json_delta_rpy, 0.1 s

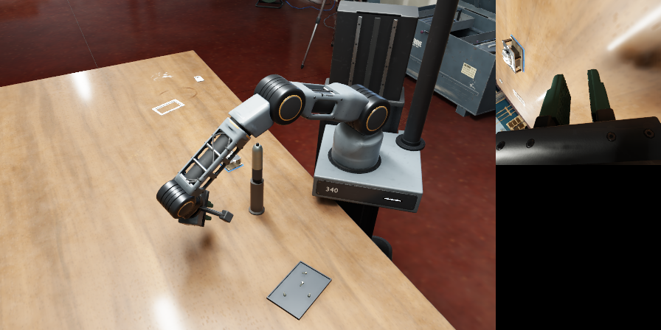R 360 -377 75, -63 11 -77, 77 6 -63, 24. Base. Camera 1202 -32 934, -76 -20 -61, -25 97 0

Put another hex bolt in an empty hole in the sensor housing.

{"arm": {"position": {"x": 17.9, "y": 17.8, "z": 0.2}, "rotation": {"roll": 4.3, "pitch": 1.1, "yaw": 7.2}}}
